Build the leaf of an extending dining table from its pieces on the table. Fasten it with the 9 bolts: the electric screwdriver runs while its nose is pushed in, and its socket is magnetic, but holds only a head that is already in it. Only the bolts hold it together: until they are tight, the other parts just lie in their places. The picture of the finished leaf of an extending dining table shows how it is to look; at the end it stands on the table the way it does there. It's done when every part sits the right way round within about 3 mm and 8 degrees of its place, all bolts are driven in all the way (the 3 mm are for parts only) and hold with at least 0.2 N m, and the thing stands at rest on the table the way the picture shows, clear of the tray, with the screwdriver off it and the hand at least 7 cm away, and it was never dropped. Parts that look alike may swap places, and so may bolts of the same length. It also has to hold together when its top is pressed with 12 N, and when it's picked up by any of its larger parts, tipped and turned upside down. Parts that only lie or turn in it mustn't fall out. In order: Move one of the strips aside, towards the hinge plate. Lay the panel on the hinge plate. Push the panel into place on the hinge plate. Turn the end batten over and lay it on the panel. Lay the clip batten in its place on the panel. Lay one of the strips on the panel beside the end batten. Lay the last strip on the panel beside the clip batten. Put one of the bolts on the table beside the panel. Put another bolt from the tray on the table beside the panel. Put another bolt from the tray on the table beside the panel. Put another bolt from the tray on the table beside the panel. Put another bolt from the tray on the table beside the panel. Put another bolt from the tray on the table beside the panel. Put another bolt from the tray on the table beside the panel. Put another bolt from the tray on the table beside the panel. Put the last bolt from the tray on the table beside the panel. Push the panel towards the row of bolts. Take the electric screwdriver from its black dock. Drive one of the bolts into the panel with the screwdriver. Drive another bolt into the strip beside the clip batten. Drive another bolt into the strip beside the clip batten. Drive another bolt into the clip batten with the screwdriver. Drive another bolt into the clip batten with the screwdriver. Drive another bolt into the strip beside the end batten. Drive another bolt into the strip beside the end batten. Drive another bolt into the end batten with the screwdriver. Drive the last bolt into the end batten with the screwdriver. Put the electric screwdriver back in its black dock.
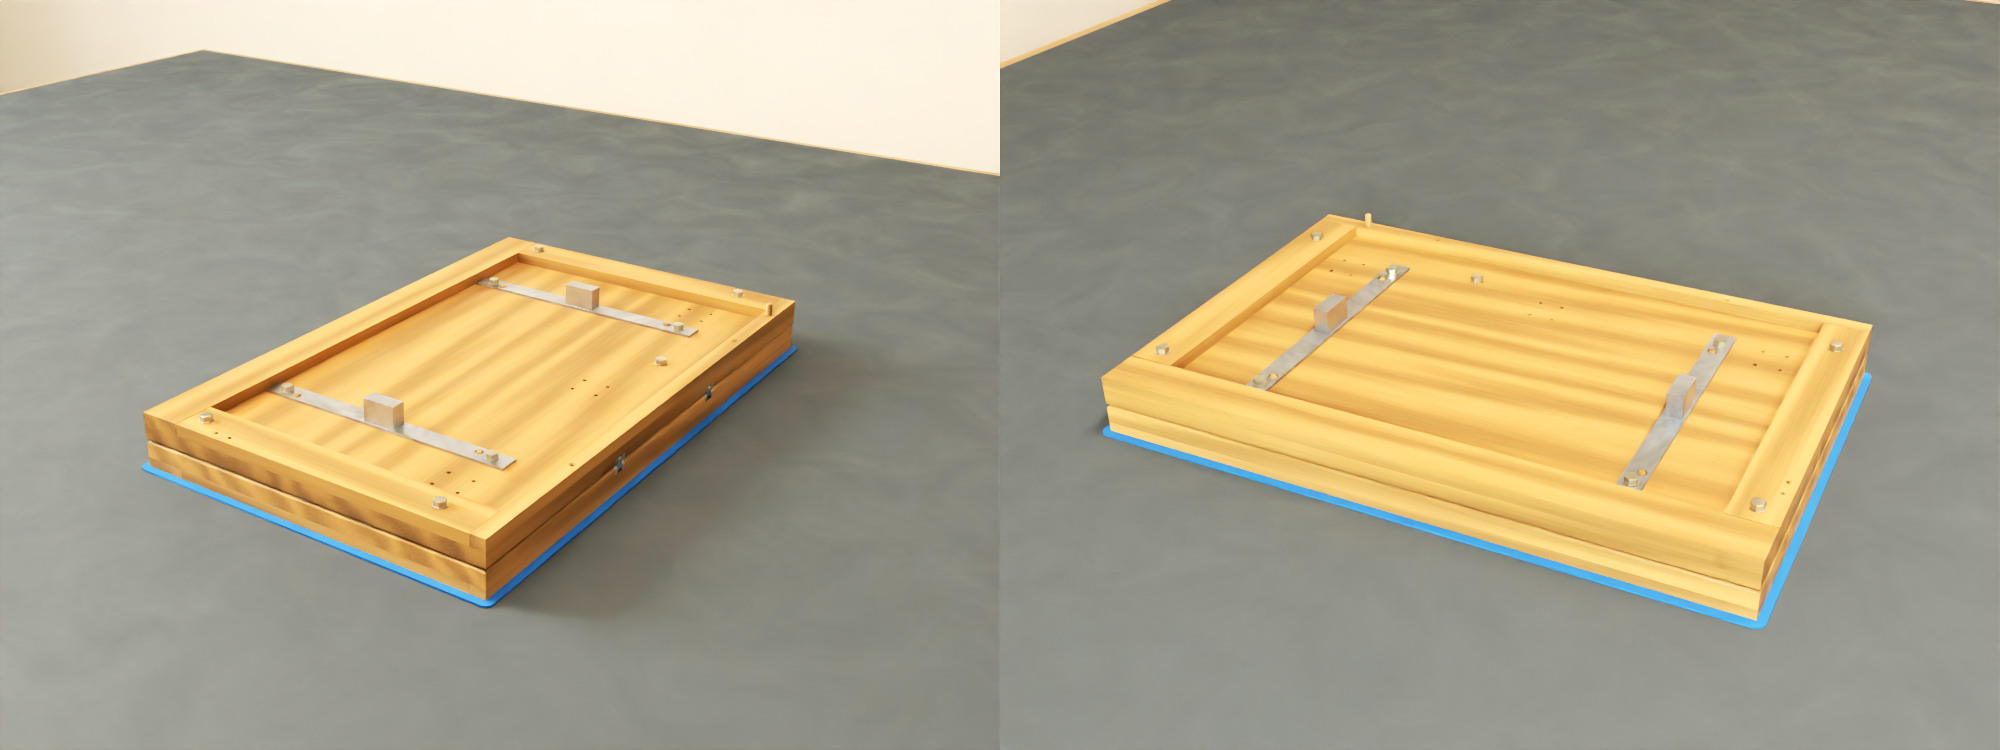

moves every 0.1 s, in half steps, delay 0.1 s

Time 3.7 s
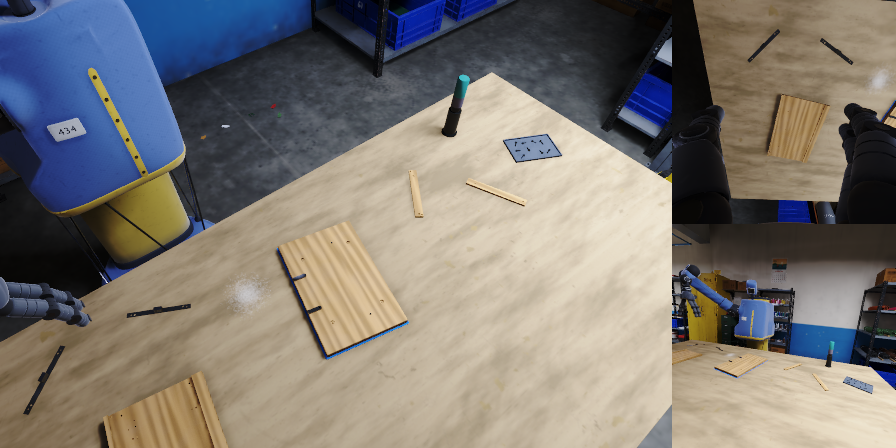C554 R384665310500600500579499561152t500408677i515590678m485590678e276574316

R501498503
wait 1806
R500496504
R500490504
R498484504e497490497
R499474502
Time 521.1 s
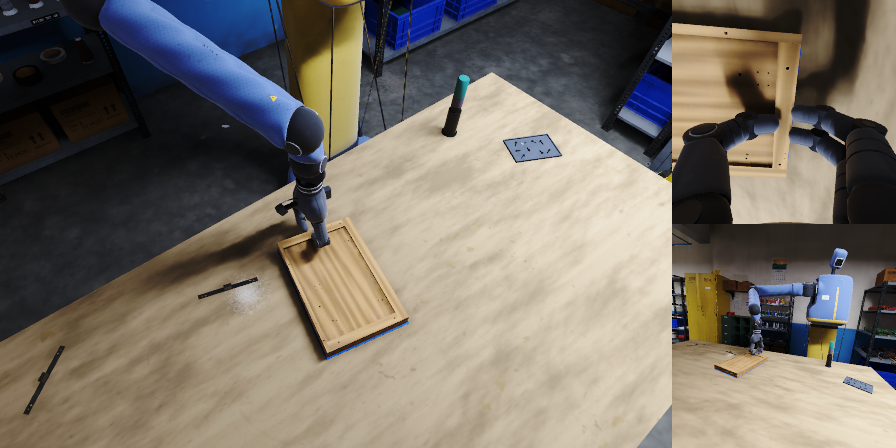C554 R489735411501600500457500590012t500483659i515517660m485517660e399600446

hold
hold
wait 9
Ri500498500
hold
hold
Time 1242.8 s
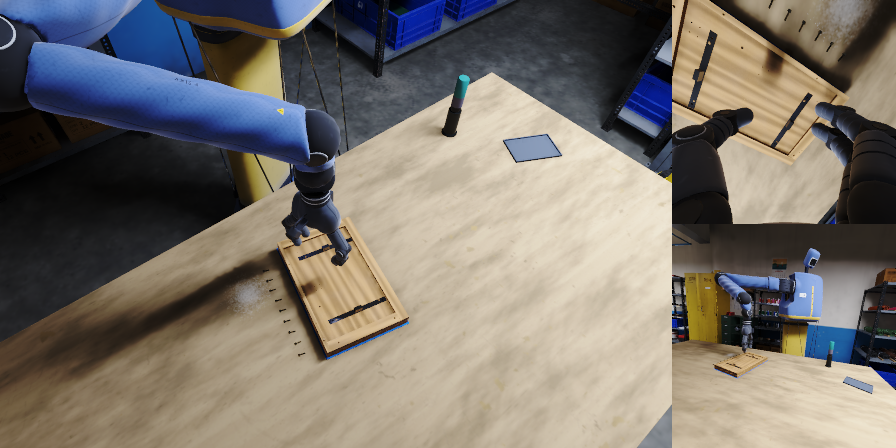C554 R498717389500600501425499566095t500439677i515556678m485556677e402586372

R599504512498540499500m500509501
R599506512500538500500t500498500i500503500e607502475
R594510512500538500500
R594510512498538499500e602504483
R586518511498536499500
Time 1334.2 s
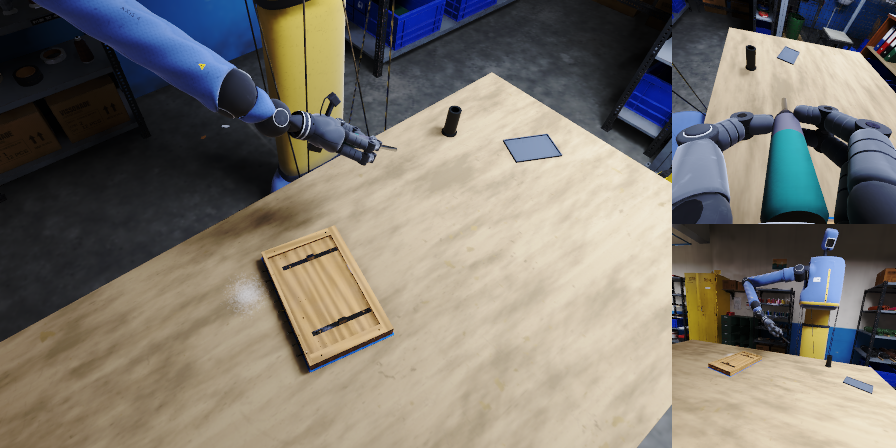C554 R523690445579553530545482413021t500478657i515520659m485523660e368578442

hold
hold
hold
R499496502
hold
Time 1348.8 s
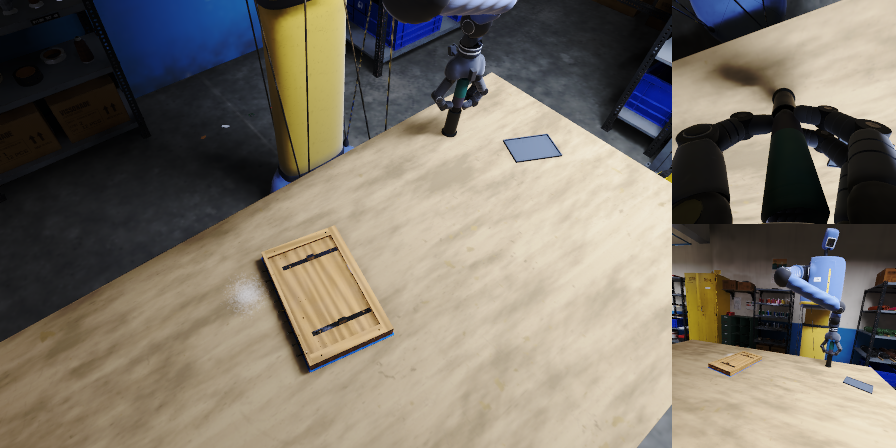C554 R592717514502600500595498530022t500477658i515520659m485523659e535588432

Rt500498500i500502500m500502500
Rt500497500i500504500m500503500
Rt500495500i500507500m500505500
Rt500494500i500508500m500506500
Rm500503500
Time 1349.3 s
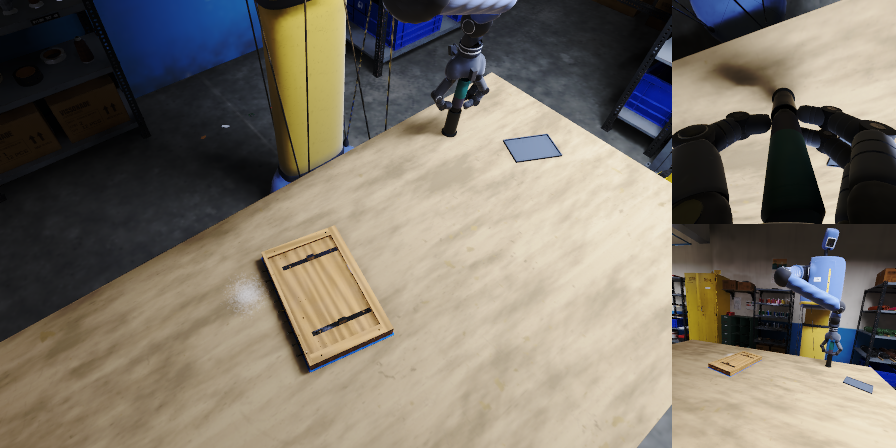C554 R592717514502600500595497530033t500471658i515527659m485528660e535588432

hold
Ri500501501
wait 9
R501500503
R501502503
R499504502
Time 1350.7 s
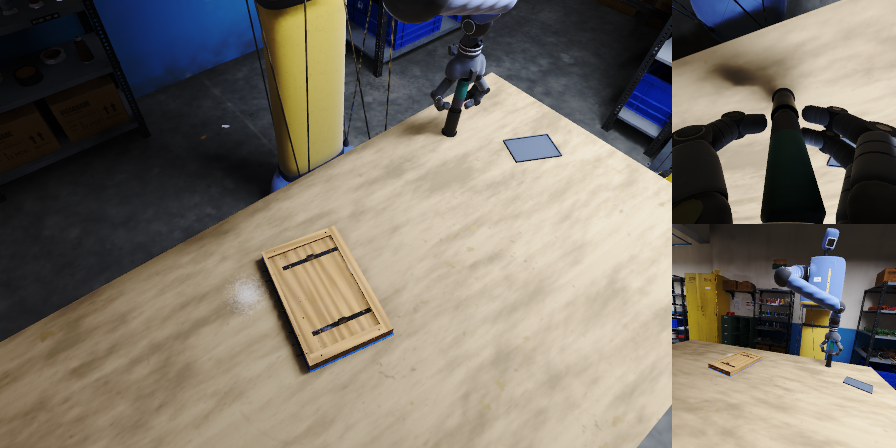C554 R592718514502600500595498530039t500469658i515530660m485529660e535589432

hold
R501502503
R501502503
R500502504
R498502504
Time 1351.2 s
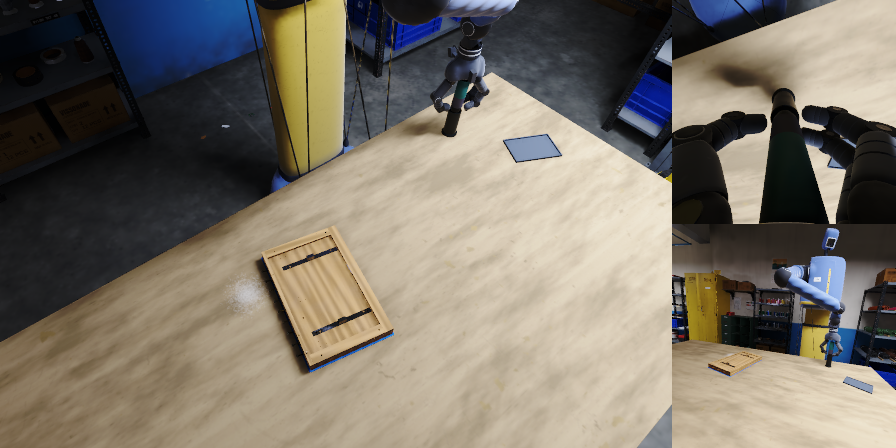C554 R592719514502600500595498530039t500469658i515530660m485529660e535589432

hold
R501502503
R501502503
hold
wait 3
Re436594502
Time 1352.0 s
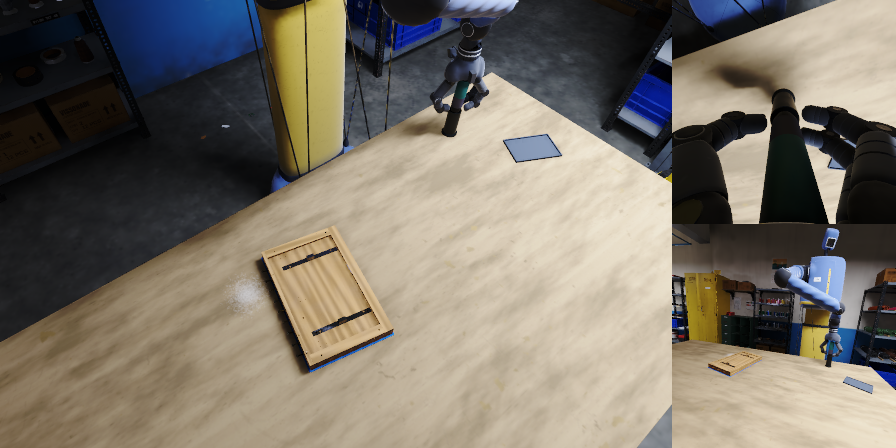C554 R592719514503600500595497530039t500469658i515530660m485529660e535590432

hold
hold
hold
hold
hold
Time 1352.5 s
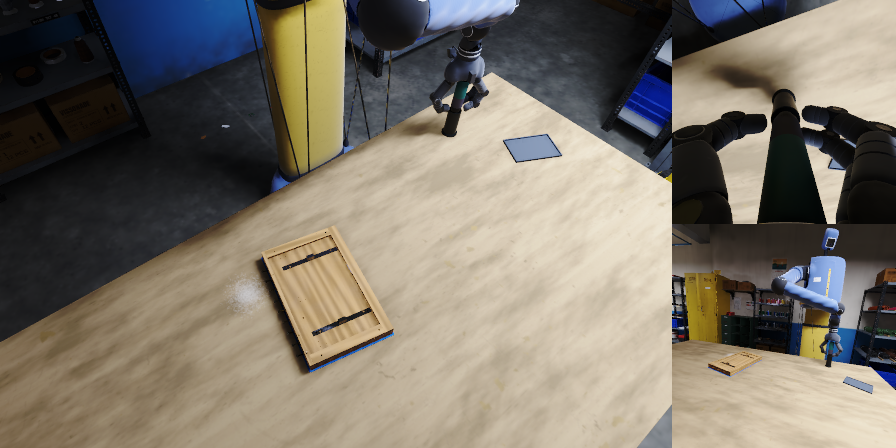C554 R592719514502600501595497530038t500469658i515530660m485529660e527601433

R501502503500500500500
hold
hold
hold
hold
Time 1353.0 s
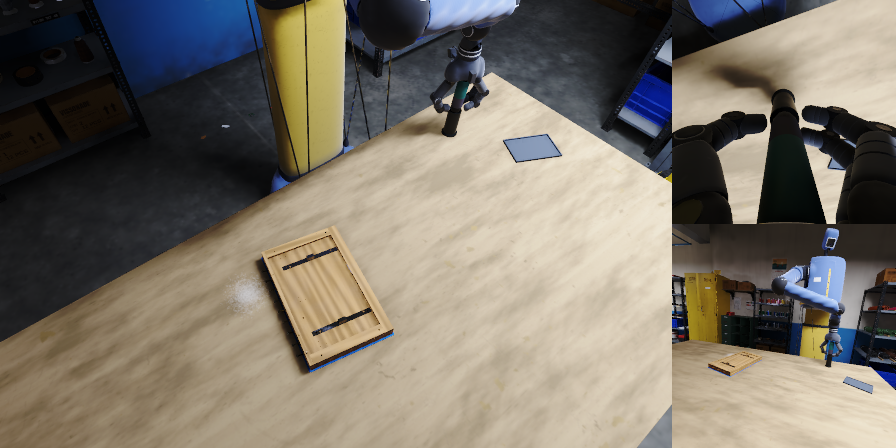C554 R592719514503600501595497530038t500469658i515530660m485529660e527601432

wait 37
Rt500501500i500499500
R500500500t500502500m500499500e499494497
Rt500504499i500497499m500498499e506484496
R501502498t500508498i500494498m500494498
Rt500513495i500489496m500489496
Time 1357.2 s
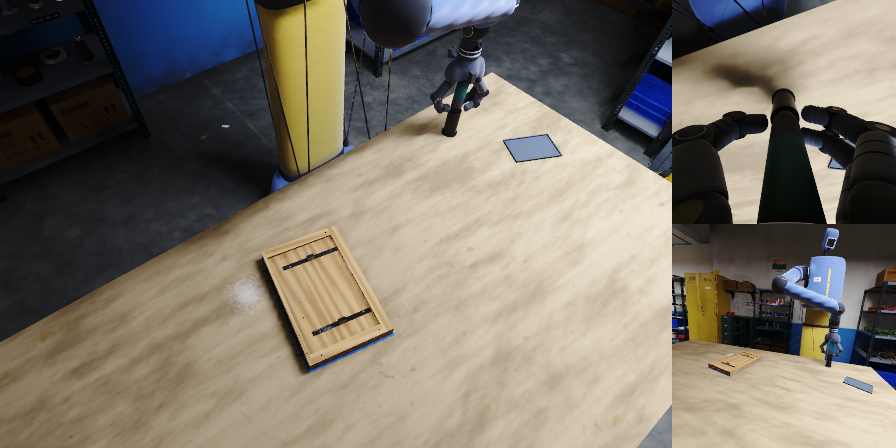C554 R592719514502600501595497530036t500470658i515529660m485529660e528600432

Rt500516493i500487494m500487495
Rt500511495i500491496m500491497
R501500503t500512494i500492497m500492497
Rt500513494i500490497m500489497
Rt500514493i500489496m500488496
Rt500515493i500488496m500487496
hold
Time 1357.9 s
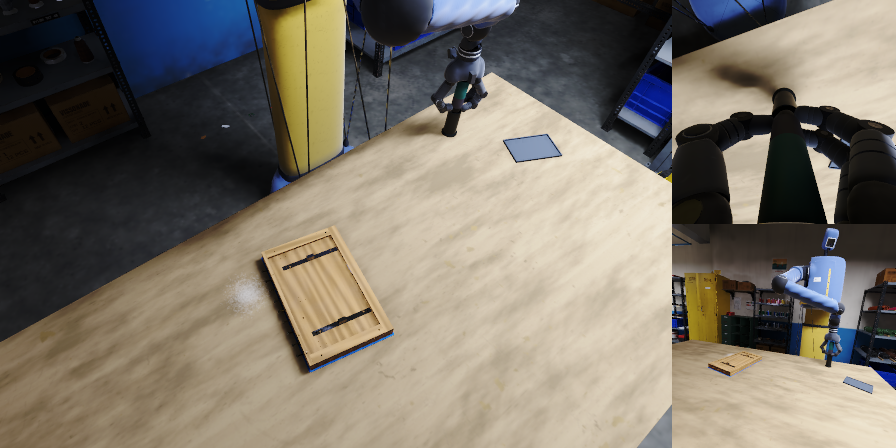C554 R592719514502600501595497530021t500478657i515521658m485521658e528599432

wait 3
R501500503
R501496503
R501486503
R501472503e512466492
R500456504m500487494e529432488
R501438507e529426488
R502430505e518438488
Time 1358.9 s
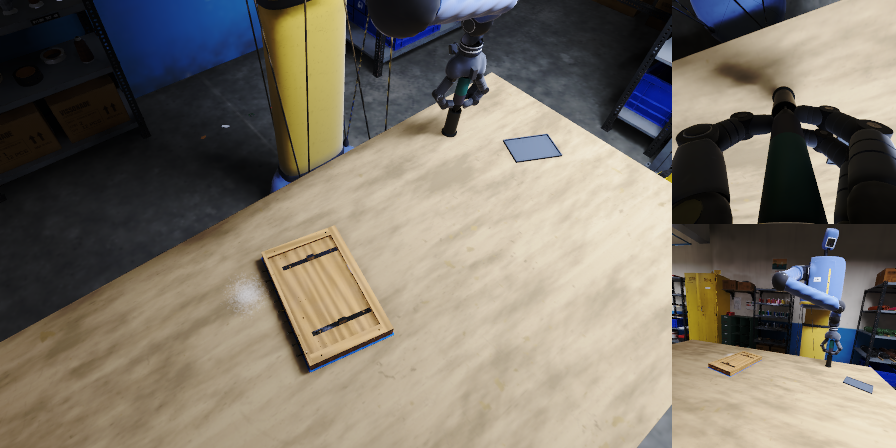C554 R593713514503600500595497530021t500478657i515521659m485521659e533588430

R501426503e522420487
R500426500e524410488
R500424500
R499438502e506446490
R499456502e509452495
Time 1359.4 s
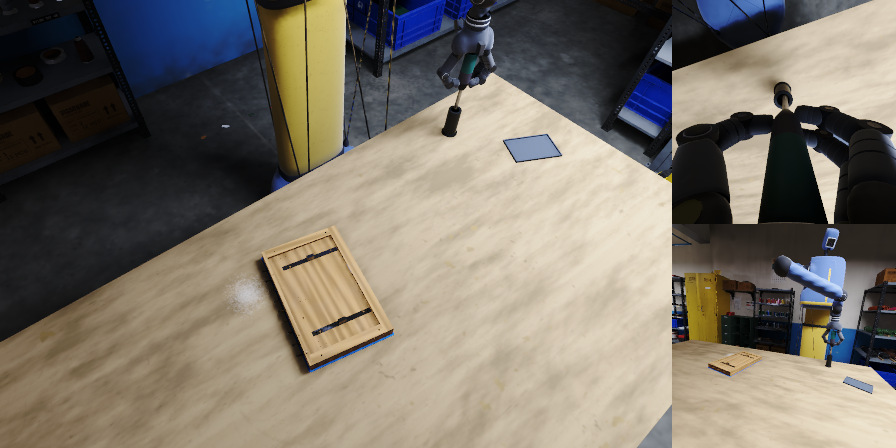C554 R593696514503600501595497530021t500478657i515521659m485521659e537573428

R501476503
Re503482499
R500496504
hold
hold
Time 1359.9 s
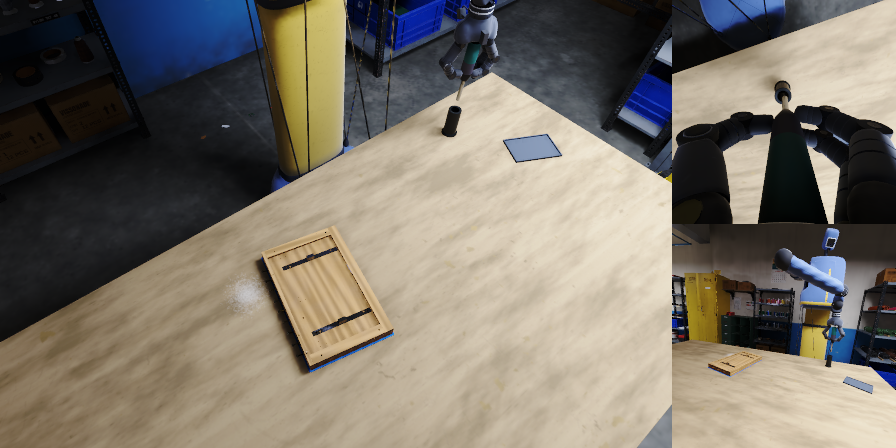C554 R593690514503600501595497530021t500478657i515521659m485521659e539565428

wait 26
Rm500487493
hold
hold
hold
hold
hold
hold
hold
hold
hold
hold
hold
hold
hold
hold
hold
hold
hold
hold
hold
hold
Ri500489496
hold
hold
hold
Ri500489495
hold
hold
hold
hold
hold
hold
hold
hold
hold
hold
hold
B500497500
B500491500
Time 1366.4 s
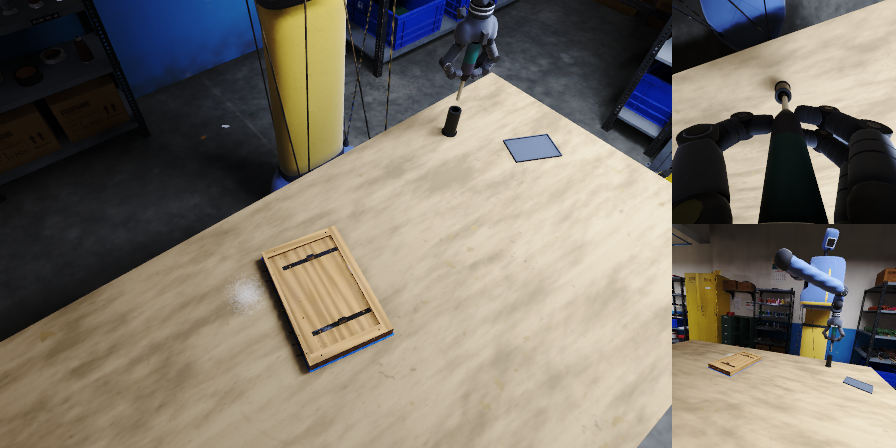C554 R593691514502600501595497530021t500478657i515521659m485521659e539565428

B500485500
B500478500
R496496498 B500472500
B499467501
B499461501
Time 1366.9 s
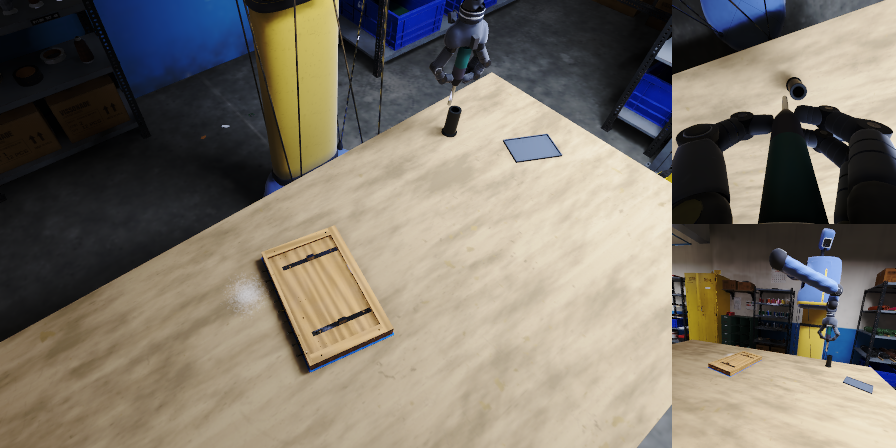C554 R583691506502600501595498530021t500478657i515521659m485521659e529565420

B500455500
B500451500
B499448500
B499445500
B500442500
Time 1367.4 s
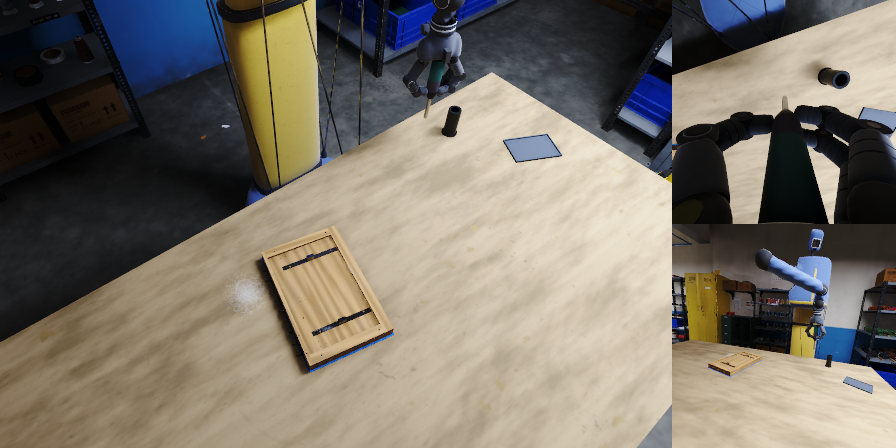C554 R562691491502600501595497531021t500478657i515521659m485521659e508565405

B500440501
B499438501
B499438500
B499438500
B500440500
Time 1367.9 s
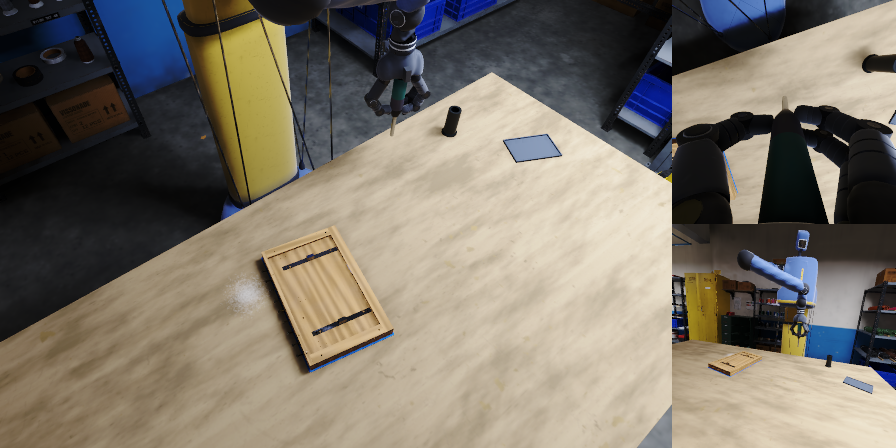C554 R536691472503600501595497531021t500478657i515521659m485521659e483565385

B500441501
B499443501
B499447500
B500451500
B500455500
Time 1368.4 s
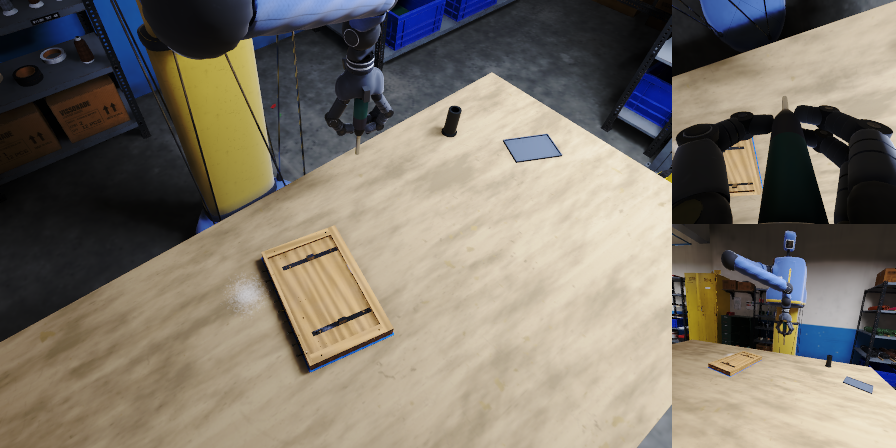C554 R515691456503600501595497531021t500478657i515521659m485521659e464565371

B499459500
B499465500
B500471500
B500476500
B500483501
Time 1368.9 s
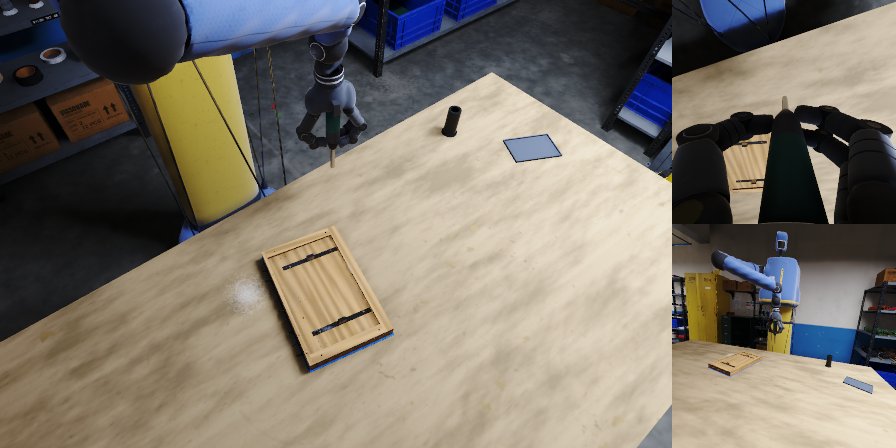C554 R499691444503600501595497531021t500478657i515521659m485521659e447565358

B500490501
hold
hold
hold
hold
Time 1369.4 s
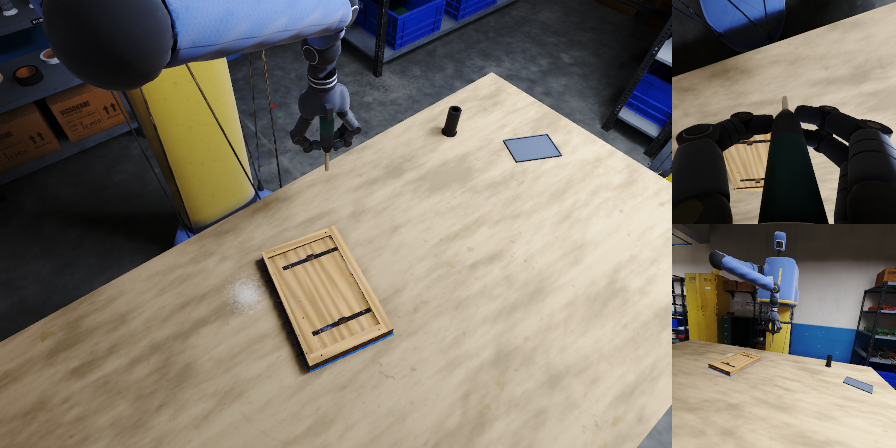C554 R498691443502600501595497531021t500478657i515521659m485521659e445565357

hold
hold
hold
hold
hold
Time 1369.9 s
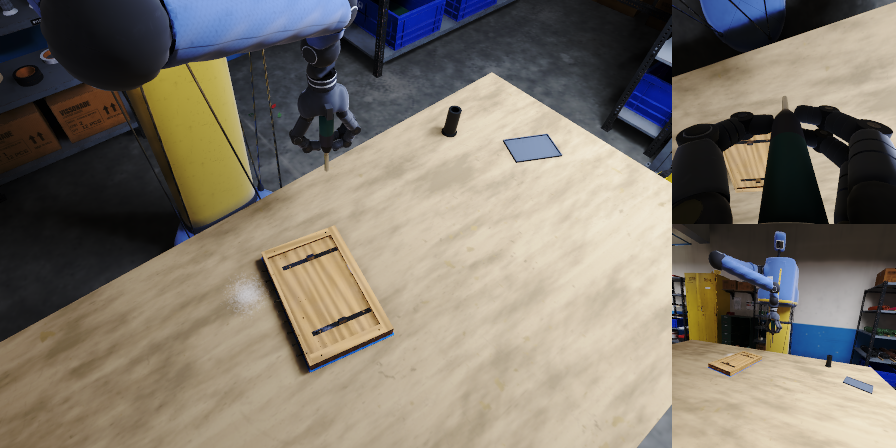C554 R497691443502600501595497531021t500478657i515521659m485521659e445565356

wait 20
Rm500486493
hold
hold
hold
hold
R497496497502502496500
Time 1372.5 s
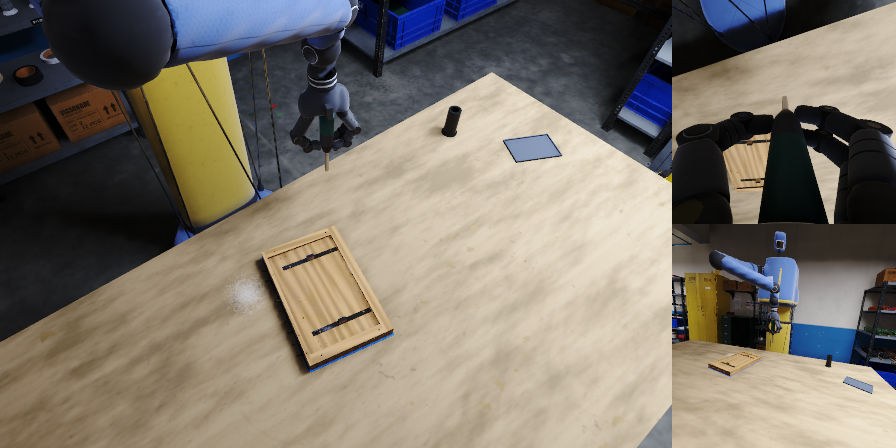C554 R498691443502600501595497531020t500478657i515521659m485521659e445565356

R493496486503504488500
R486498471504508480500e426500453
R481502458507514473500e393502439
R479504450509516467500
R477502450508516464500
